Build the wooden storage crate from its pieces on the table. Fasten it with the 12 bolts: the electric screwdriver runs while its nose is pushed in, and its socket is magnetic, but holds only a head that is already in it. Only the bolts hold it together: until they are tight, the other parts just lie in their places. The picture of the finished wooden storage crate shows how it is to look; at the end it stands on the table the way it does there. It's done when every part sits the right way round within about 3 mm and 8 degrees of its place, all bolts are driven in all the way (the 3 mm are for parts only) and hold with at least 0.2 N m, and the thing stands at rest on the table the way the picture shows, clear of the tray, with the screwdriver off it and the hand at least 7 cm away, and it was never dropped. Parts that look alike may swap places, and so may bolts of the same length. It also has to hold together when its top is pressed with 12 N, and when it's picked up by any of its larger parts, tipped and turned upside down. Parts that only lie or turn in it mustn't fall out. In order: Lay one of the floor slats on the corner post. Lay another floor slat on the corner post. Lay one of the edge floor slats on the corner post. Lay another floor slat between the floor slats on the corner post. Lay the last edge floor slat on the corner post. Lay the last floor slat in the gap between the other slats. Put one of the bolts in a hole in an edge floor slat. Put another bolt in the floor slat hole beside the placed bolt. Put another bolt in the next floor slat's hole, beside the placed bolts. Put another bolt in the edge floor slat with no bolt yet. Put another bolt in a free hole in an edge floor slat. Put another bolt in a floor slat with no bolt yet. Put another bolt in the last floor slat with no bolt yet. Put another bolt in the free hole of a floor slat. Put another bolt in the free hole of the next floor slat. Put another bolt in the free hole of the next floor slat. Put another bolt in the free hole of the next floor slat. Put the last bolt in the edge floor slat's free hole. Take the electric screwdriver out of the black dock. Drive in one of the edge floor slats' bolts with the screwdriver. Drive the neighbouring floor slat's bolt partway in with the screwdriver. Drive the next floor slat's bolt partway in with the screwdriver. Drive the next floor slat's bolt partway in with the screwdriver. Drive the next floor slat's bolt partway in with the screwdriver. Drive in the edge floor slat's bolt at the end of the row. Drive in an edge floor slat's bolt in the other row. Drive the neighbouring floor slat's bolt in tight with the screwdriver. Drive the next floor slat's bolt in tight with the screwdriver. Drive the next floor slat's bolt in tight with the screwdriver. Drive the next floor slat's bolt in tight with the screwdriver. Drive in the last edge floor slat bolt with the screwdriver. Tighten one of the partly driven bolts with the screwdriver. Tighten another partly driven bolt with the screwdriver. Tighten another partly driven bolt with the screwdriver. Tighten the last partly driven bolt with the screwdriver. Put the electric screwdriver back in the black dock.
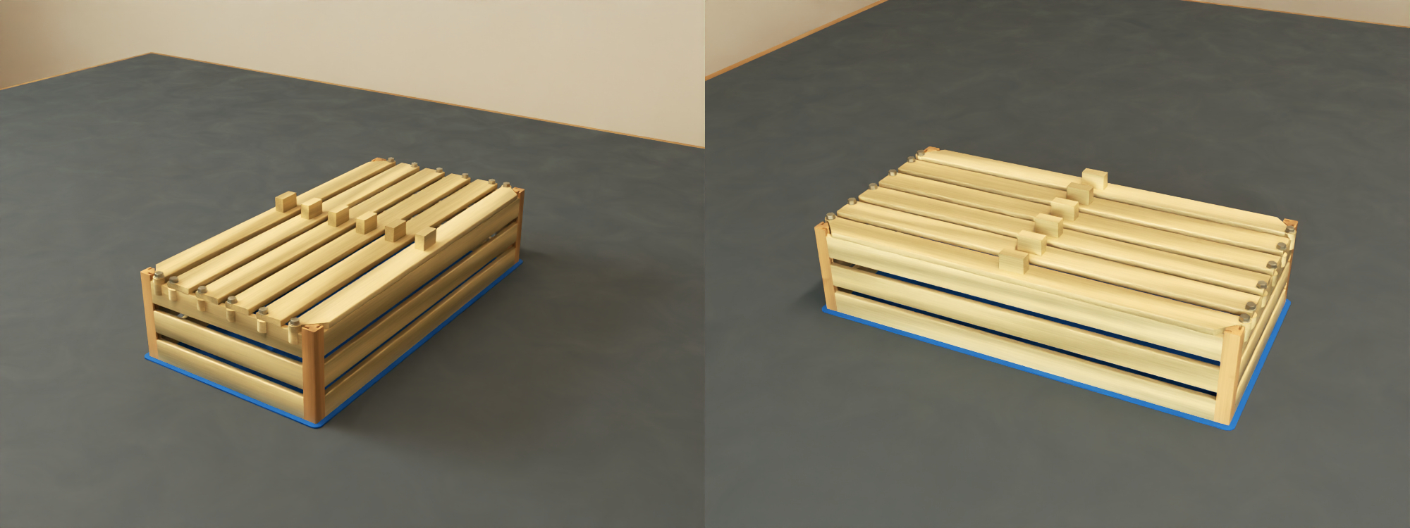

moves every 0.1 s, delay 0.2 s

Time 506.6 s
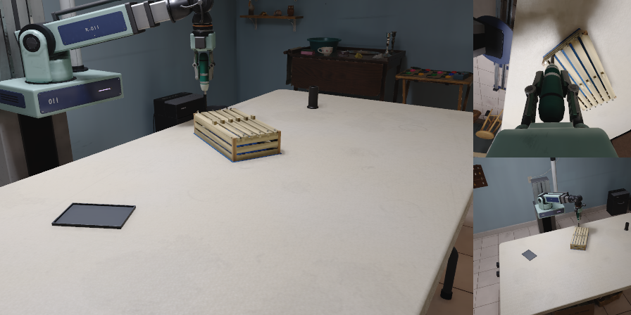C520 R469558619498600506599503484030e448508618

R493502482517500494500
R492504478521500493500
R492505477522500492500
R492507477522500493500
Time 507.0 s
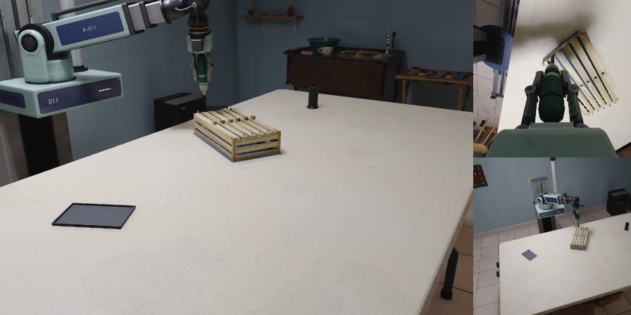C520 R467559613504597522599499484030e443510606

R493506480519500494500
R495503487512500496500
R498498496503500499500
R501492504495500501500
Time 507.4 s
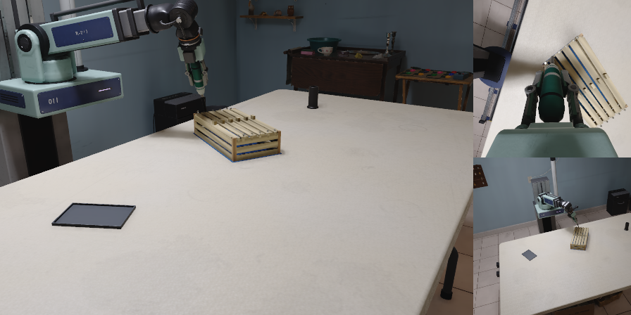C520 R464562606512589545599495484030e437515591

R502488509491500503500
R499487509489500503500
R496488509488500502500
R493490509487500501500
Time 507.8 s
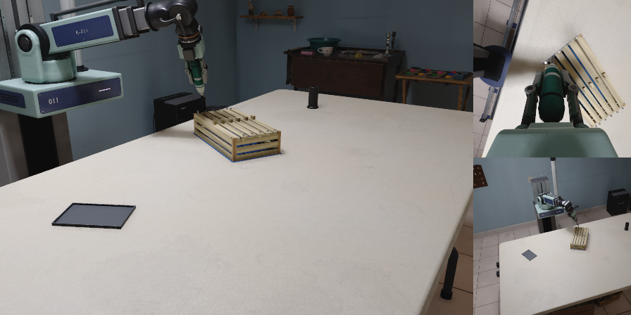C520 R464558608509592537599496484030e438511596

R491493509486501501500
R490495509487501501500
R491497508488501501500
R493498507490500501500
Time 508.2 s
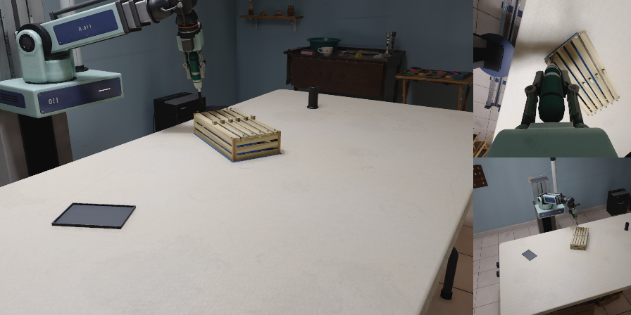C520 R462556612508597522599495484030e436507605

R495499506492500501500
R496500505494500501500
R498501503496500501500
R499502502
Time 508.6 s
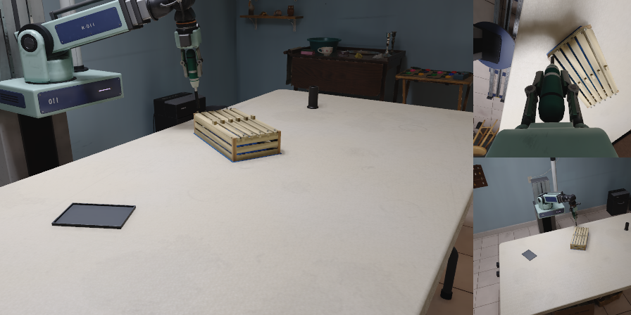C520 R460555614507599511599495484030e434507612

R500502501
R500502500
R500502500
hold
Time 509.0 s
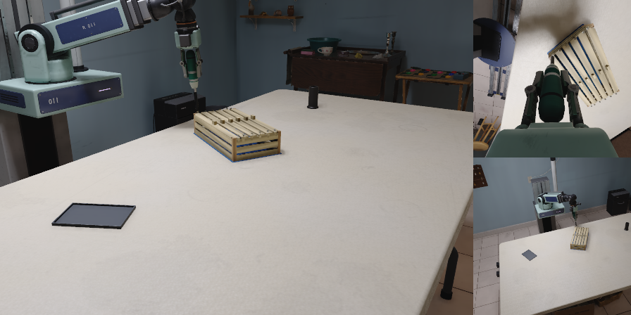C520 R460556615506599510599495485030e434507613

hold
R500500500
hold
hold
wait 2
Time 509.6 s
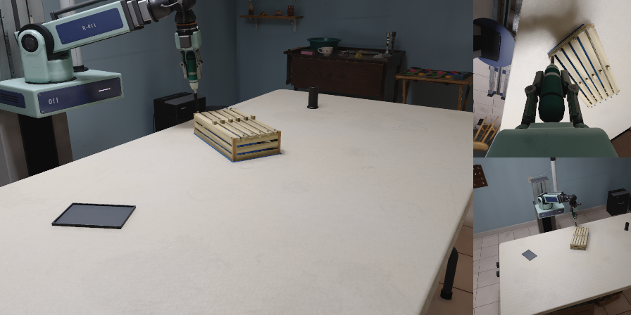C520 R460557615506599510599495485030e434508613

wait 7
R501501500
R502503501
R502504501
R500504501
R500504500
R500505500
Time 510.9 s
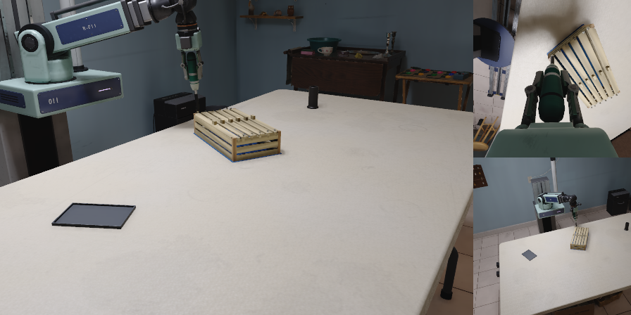C520 R460558615506599509599495485030e435508613

hold
R500502500
R500500500
R499498500
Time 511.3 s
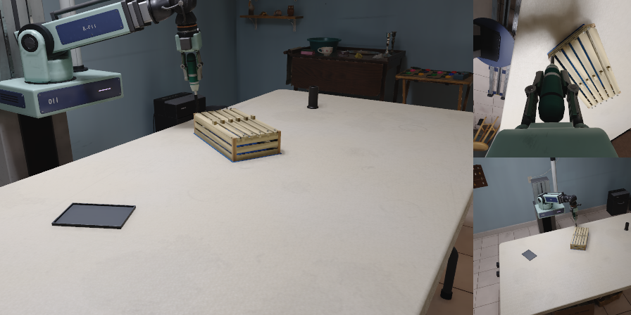C520 R460558615506599510599495485030e435509613

hold
hold
R500499500
hold
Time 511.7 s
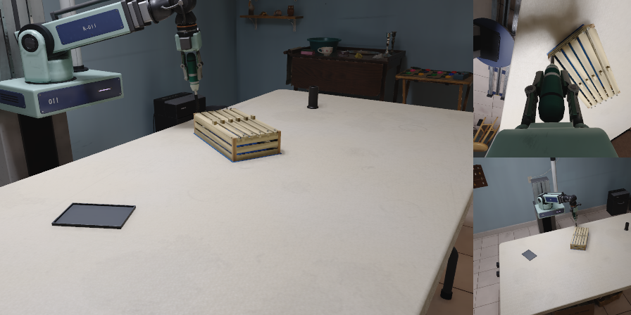C520 R460558615507599510599495485030e434509613

hold
hold
hold
R501499501499500501500
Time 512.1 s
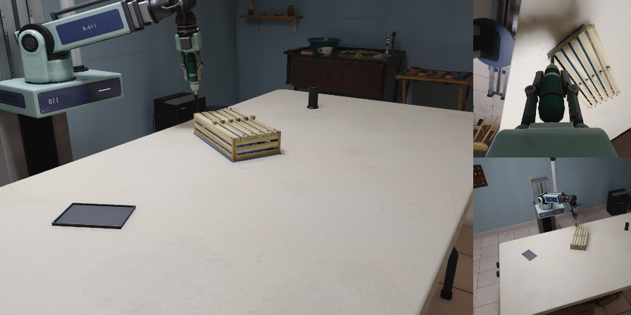C520 R460558615506599510599495485030e435509613

R504499502498500504500
R507500503498500506500
R508500503498500507500
R506501502498500505500
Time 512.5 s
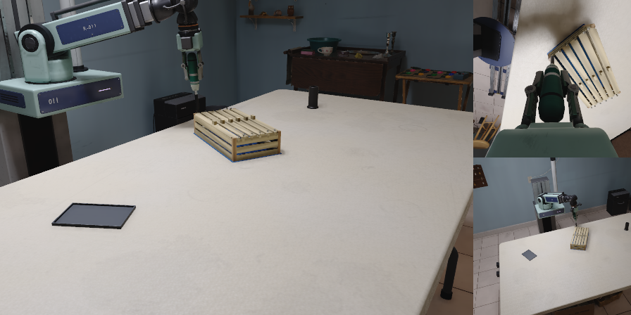C520 R461558615503600508599498485030e438508614

R504502501499500503500
R501503500
R500504500
R500505500
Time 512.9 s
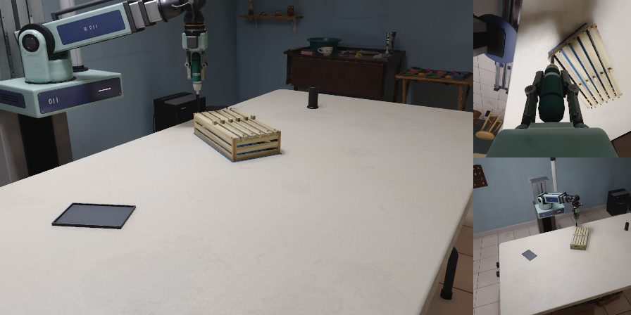C520 R463558616498600507599503485030e442508615

R500505500
hold
R500504500
hold
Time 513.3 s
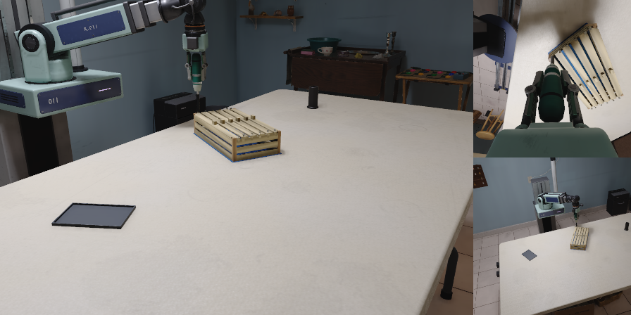C520 R463558616498600506599503485030e442509615

hold
hold
R499504500
hold
